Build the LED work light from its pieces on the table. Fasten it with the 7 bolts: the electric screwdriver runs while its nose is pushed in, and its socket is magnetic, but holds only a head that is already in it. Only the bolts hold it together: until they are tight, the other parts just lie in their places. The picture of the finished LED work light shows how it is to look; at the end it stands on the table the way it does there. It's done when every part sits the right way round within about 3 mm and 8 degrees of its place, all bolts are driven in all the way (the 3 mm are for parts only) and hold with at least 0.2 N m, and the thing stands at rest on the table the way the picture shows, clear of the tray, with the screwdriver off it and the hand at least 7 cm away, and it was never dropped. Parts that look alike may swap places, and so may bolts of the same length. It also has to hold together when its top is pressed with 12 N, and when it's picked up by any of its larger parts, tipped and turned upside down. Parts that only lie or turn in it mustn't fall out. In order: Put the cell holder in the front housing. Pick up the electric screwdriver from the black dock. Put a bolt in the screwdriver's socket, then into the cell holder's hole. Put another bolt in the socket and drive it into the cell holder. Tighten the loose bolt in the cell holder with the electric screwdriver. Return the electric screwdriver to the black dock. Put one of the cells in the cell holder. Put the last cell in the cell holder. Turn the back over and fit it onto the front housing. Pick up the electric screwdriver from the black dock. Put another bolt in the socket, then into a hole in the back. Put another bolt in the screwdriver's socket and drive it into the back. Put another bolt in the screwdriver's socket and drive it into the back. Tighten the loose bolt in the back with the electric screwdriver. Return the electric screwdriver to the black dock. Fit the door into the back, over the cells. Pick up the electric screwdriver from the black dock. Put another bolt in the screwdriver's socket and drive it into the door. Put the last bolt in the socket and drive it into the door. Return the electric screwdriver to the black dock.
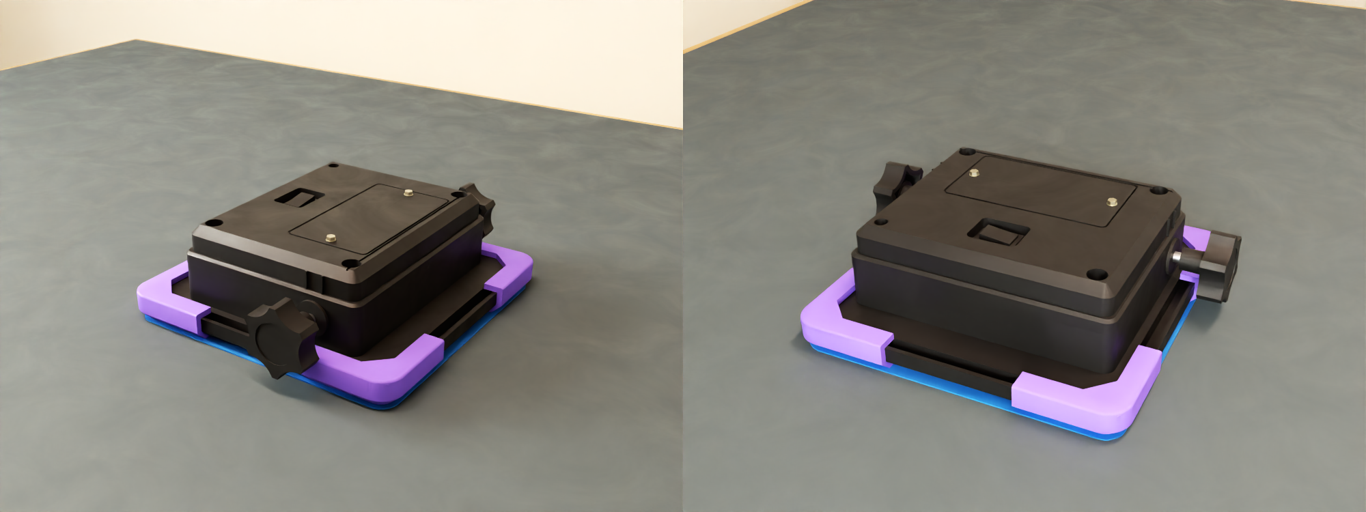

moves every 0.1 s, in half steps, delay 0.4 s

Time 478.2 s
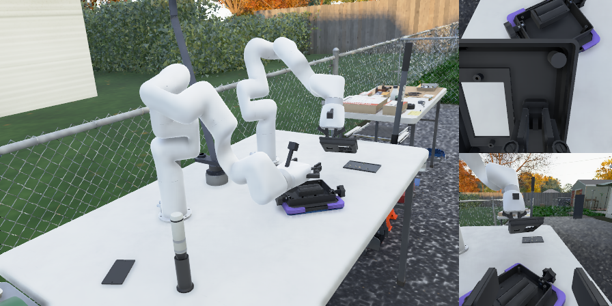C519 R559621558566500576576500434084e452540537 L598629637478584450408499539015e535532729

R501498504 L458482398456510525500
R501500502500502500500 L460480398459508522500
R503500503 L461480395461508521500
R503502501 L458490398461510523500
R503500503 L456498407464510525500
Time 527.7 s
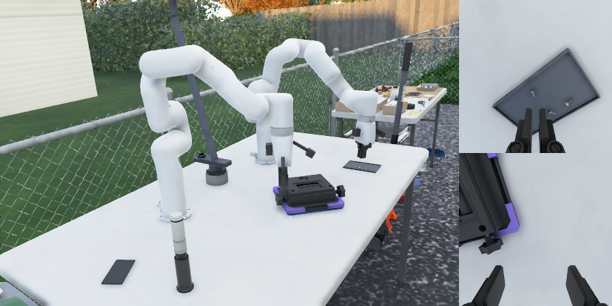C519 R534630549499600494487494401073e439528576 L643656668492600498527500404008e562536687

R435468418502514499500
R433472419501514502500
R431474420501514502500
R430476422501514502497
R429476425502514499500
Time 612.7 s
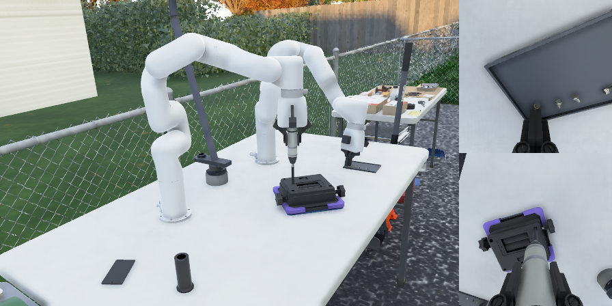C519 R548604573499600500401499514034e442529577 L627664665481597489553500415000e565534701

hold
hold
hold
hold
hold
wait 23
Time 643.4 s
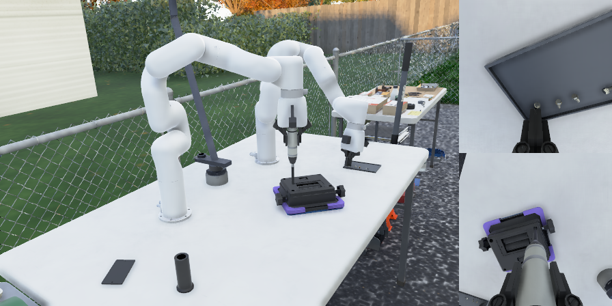C519 R548604573499600500401499514034e442529577 L627664665481597489553500415000e565534701

L496476501507522489509
L499478498506522487500
L500486500505518490500
L500490500504512492500
hold
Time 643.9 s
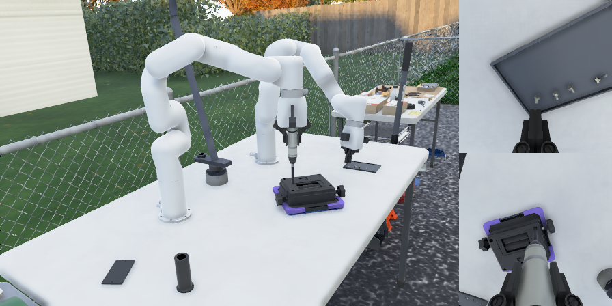C519 R548604573499600500401499514034e442529577 L626660666485599492546500411000e560533700

hold
hold
hold
hold
hold
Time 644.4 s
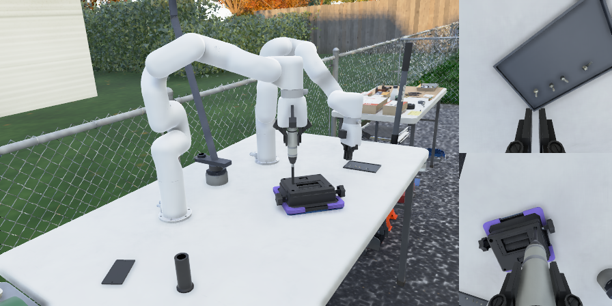C519 R548604573499600500401499514034e442529577 L626657666492600497534500406008e555531700

hold
hold
hold
hold
hold
hold
hold
hold
hold
hold
hold
L500498500500502500500
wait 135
L503504501501498497500
L507508502501496496505
L516516505502492493500
L528522510505488490503
L527526510505490490500
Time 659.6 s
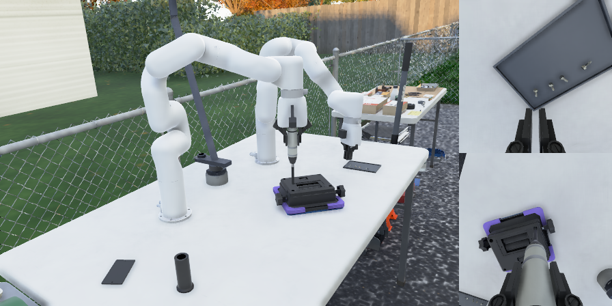C519 R548604573499600500401499514034e442529577 L626656666492600497533500406008e555531700

L522528510504492492500
L513526506501496496500
L505522503
L503512501
L500508500
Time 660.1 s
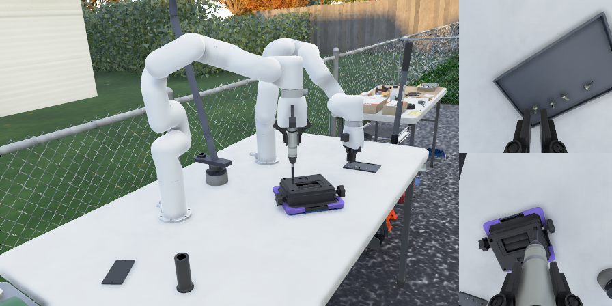C519 R548604573499600500401499514034e442529577 L631661667498600500540501408011e559532700

hold
hold
hold
L500500500500500500489
hold
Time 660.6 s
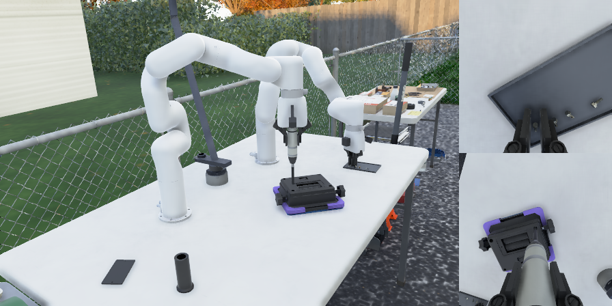C519 R548604573499600500401499514034e442529577 L633665668500600500541500409011e564534700

hold
hold
hold
hold
hold
hold
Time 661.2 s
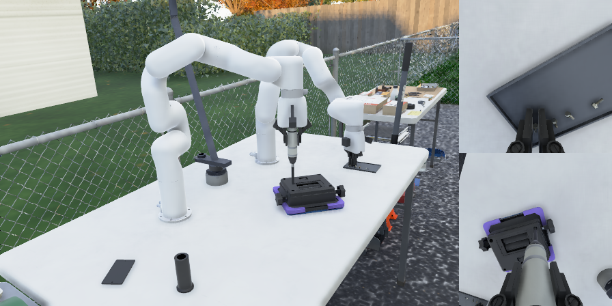C519 R548604573499600500401499514034e442529577 L633666668500600500541500409007e564534699

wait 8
L500496500
L500494500
L504490501
L509490503
L519490506
L520498508
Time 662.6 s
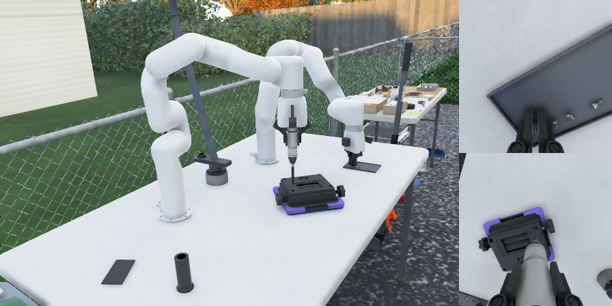C519 R548604573499600500401499514034e442529577 L633665668500600500541500409006e564534699

L515506508
L509512503
L506510500
hold
L500502500
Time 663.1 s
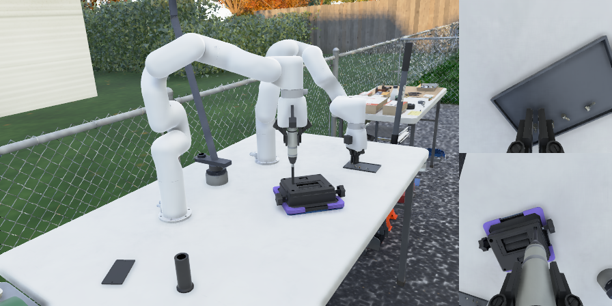C519 R548604573499600500401499514034e442529577 L636663669500600500542500409006e564534700

hold
hold
hold
hold
hold
hold
